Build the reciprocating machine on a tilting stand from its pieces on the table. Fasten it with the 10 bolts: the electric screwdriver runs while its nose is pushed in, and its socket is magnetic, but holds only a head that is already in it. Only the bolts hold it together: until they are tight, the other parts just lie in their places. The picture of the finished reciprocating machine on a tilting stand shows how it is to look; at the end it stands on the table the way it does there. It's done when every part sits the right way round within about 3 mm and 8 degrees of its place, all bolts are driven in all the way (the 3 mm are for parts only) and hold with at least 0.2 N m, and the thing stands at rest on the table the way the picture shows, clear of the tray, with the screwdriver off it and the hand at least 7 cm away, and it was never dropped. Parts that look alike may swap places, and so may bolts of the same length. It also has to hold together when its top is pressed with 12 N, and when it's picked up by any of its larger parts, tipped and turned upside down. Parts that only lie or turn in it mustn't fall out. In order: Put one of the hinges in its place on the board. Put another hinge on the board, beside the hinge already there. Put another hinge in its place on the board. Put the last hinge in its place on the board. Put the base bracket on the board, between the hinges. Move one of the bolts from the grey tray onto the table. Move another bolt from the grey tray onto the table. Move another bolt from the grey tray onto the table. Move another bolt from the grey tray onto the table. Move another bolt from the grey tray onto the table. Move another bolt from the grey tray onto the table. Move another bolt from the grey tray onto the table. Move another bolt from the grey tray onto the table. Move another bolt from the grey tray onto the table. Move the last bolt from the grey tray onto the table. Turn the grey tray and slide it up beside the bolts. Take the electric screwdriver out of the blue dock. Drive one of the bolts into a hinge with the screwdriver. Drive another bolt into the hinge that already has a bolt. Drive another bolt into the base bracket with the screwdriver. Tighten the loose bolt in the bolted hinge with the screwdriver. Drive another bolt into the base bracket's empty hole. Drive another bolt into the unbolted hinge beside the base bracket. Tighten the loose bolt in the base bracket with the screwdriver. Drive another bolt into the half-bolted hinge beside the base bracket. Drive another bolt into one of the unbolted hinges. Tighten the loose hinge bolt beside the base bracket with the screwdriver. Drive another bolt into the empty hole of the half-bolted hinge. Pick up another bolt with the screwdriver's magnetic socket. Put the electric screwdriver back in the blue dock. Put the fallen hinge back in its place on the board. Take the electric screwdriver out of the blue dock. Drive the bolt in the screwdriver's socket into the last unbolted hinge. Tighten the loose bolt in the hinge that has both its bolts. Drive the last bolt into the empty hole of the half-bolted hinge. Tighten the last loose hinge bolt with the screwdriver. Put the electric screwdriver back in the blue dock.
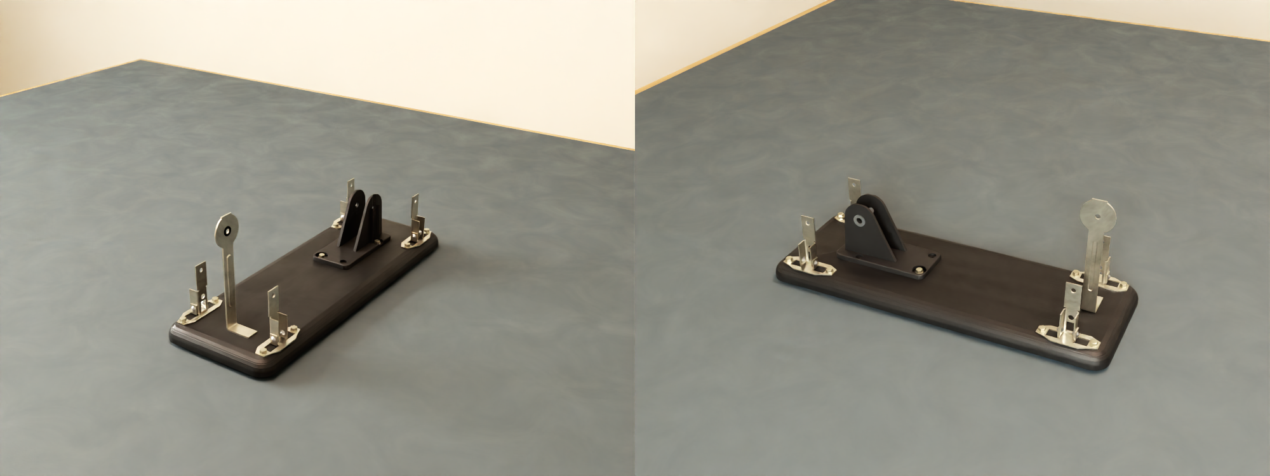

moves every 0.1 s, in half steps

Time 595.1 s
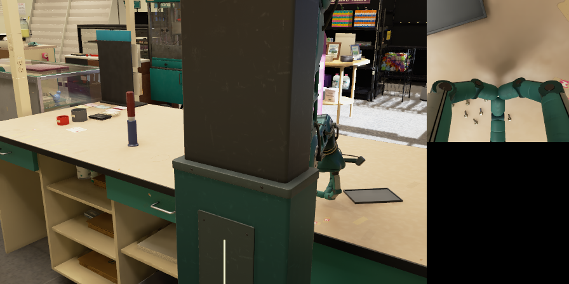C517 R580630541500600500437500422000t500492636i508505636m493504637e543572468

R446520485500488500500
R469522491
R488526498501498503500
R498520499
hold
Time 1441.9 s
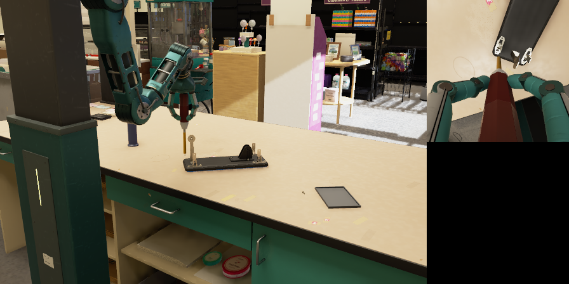C517 R473588633499600501499501400023t500480651i520511651m485509651e439568571

Rt502516492i462491478m528494484
Rt502516492i462491478m528494484
Rt502516492i462491478m528494485
Rt502516492i462491478m528494485
Rt502516491i462491477m528494484
Rt502516492i462491478m528494484
Rt502516492i462491478m528494484
Rt502516492i462491477m528494484
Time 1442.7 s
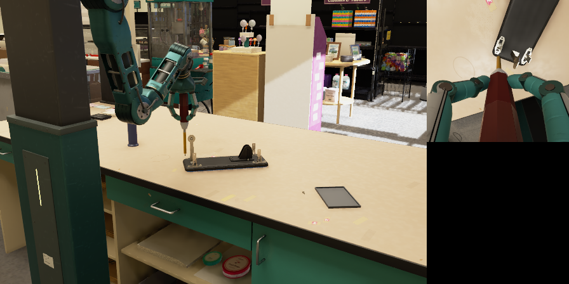C517 R473588633499600501499501400023t500480651i520511651m485509651e439568571

Rt502516492i462491478m528494484
Rt502516492i462491478m528494484
R501500503t502516492i462491478m528494484
R507506511t502516492i462491478m528494484
R509510516t502516492i462491477m528494484
R507512511t502516492i462491477m528494484
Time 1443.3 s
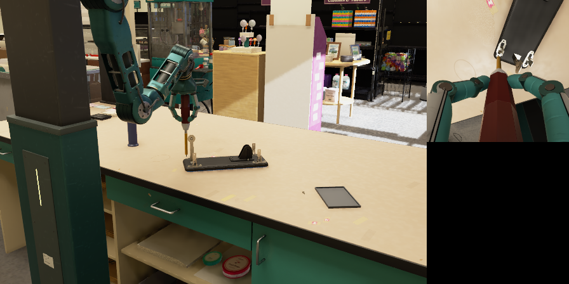C517 R474590635499600501499501400023t500480651i520511651m485509651e440568572

R501510504t502516492i462491478m528494484
Rt502516492i462491478m528494484
Rt502516492i462491478m528494484
R501498498t502516492i462491477m528494484
Rt502516492i462491477m528494484
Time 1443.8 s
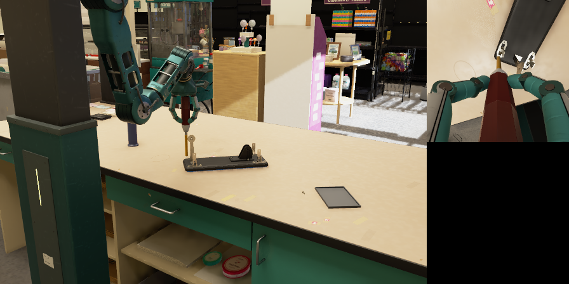C517 R474592635500600501499501400023t500480651i520511651m485509651e439568571

Rt502516492i462491478m528494484
Rt502516492i462491478m528494484
Rt502516492i462491478m528494484
Rt502516492i462491477m528494484
Rt502516492i462491477m528494484
Rt502516492i462491477m528494484
Rt502516492i462491478m528494484
Rt502516492i462491478m528494484
Rt502516492i462491477m528494484
Rt502516492i462491477m528494484
Rt502516492i462491477m528494484
Rt502516492i462491478m528494484
Rt502516492i462491478m528494484
Rt502516492i462491477m528494484
Rt502516492i462491477m528494484
Rt502516492i462491477m528494484
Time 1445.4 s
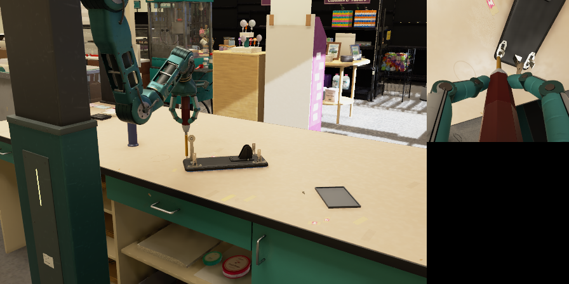C517 R474592635499600501499501400023t500480651i520511651m485509651e439568571

Rt502516492i462491477m528494484
Rt502516492i462491477m528494484
Rt502516492i462491477m528494484
R498498499t502516492i462491477m528494484
R498500499t502516492i462491477m528494484
R499502497t502516492i462491477m528494484
R501504498t502516492i462491477m528494484
R500504500t502516492i462491477m528494484
R500504500t502516492i462491477m528494484
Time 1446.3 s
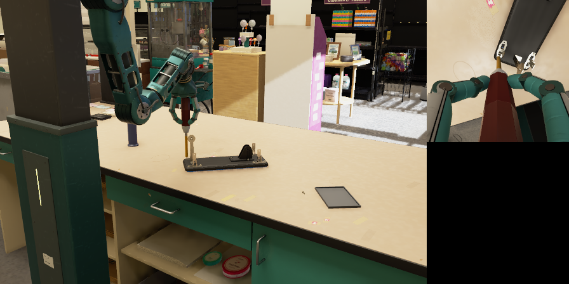C517 R474593635499600502499502400023t500480651i520511651m485509651e439568571

Rt502516492i462491477m528494484
R500500500t502516492i462491477m528494484
Rt502516492i462491477m528494484
Rt502516492i462491478m528494484
Rt502516492i462491477m528494484
Rt502516492i462491477m528494484
Rt502516492i462491477m528494484
Rt502516492i462491477m528494484
Rt502516492i462491477m528494484
Rt502516492i462491477m528494484
Rt502516492i462491477m528494484
R499498497t502516492i462491477m528494484
R497496497t502516492i462491477m528494484
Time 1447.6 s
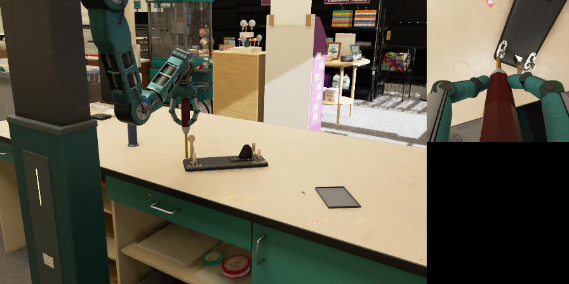C517 R474593635499600501499501400023t500480651i520511651m485509651e439568570

Rt502516492i462491477m528494484
R498498499t502516492i462491477m528494484
R500502500t502516492i462491477m528494484
R500504500t502516492i462491477m528494484
R500506500t502516492i463491478m528494484
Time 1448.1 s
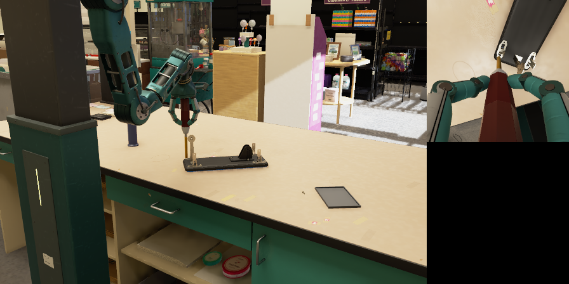C517 R474593635500600502499502400023t500480651i520511651m485509651e438568570

Rt502516492i463491477m528494484
R498506499t502516492i463491477m527494484
Rt502516492i463491477m527494484
Rt502516492i463491478m527494485
Rt502516492i463491478m527494485
R501504498t502516492i463491478m527494485
Rt502516492i463491478m527494485
Rt502516492i463491478m527494485
Rt502516492i463491478m527494485
Rt502516492i463491478m527494485
Rt502516492i463491478m527494485
R500506500t502516492i463491478m527494485
R500508500t502516492i463491478m527494485
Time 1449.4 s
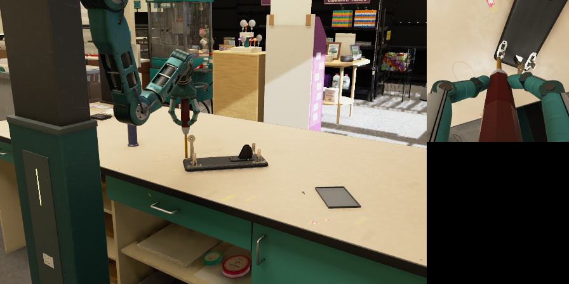C517 R474594635500600502499502400023t500480651i520511651m485508651e438568570

R500510500t502516492i463491478m527494485
Rt502516492i463491478m527494485
R499510497t502516492i463491478m527494485
Rt502516492i463491478m527494485
Rt502516492i463491478m527494485
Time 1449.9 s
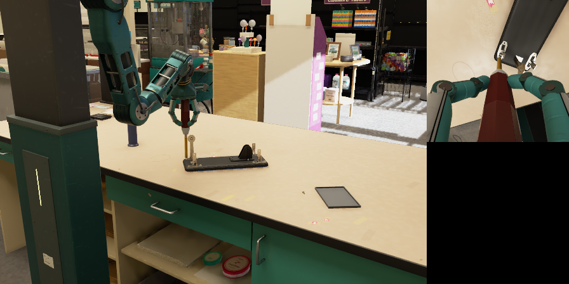C517 R474594635500600502499502400023t500480651i520511651m485508650e438568570

Rt502516492i463491478m527494485
Rt502516492i463491478m527494485
R496506499t502517492i462491478m527494485
Rt502517492i462490478m526494486
R496506499t502516492i462490477m526495485
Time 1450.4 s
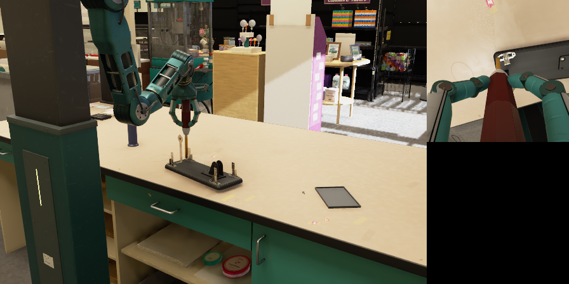C517 R474594634500600502500502400024t500480651i521512651m486508650e438568570

R497506501t502516492i461490477m526495485
Rt502517492i462490477m527494485
R502506505t502517492i462490478m527494486
Rt500523488i467481479m524486484
Ri468482480m526485481
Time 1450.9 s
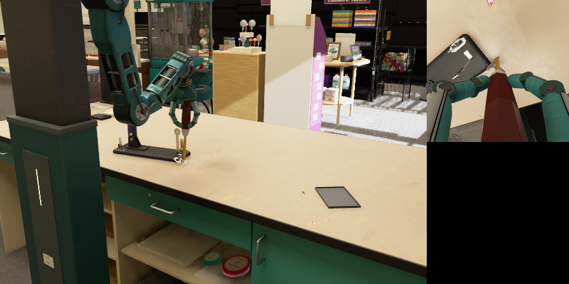C517 R474596635499600501499501400024t500480651i521512651m486508650e438568569

hold
R498494499i467481479
R498494499
R500494500i467481478
R502494501
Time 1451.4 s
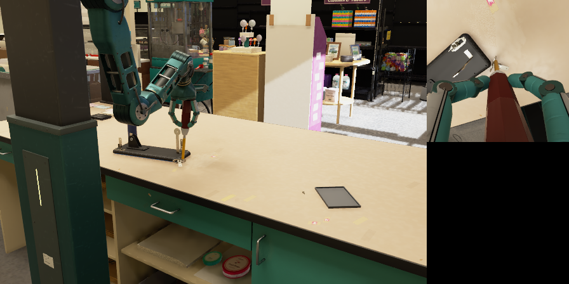C517 R473595635499600501499501400024t500480651i521512652m486508650e438568570

R500492500
hold
Rm525486482
hold
hold
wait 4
